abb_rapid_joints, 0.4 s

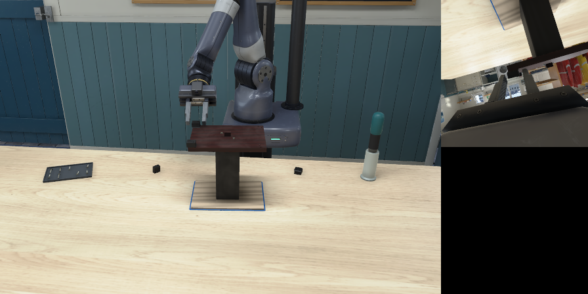R joints 46 17 131 108 45 36, 415 -151 208, 87 7 -49, -8 100 1, 36. Torso joints 466. Base. Camera 1507 50 649, -90 -11 -43, -11 99 -1
MoveAbsJ [45.8,17.3,130.6,108.0,44.9,36.0], vmax, fine, tool0;
g_MoveTo 35.8;
Set_torso [466.3];
Set_base [0.0,0.0,0.0];

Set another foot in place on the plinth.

MoveAbsJ [47.0,13.3,130.2,102.5,44.4,42.4], vmax, fine, tool0;
Set_base [-0.1,-0.1,0.0];
